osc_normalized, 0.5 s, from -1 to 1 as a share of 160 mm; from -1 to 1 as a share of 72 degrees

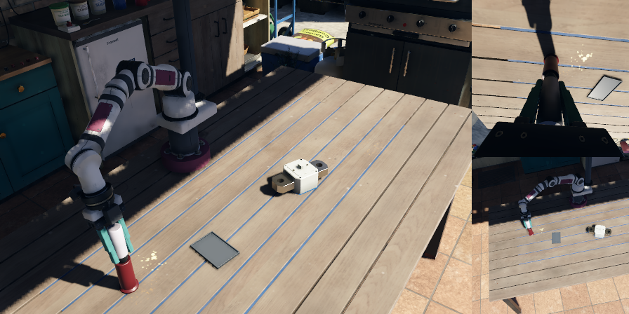R 268 -497 118, 23 -1 -97, 0 100 -1, 32. Camera 943 -900 860, -52 65 -56, 80 60 -4

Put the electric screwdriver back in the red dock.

[-0.010, -0.005, -0.020, 0.005, 0.001, 0.007, 1.00]
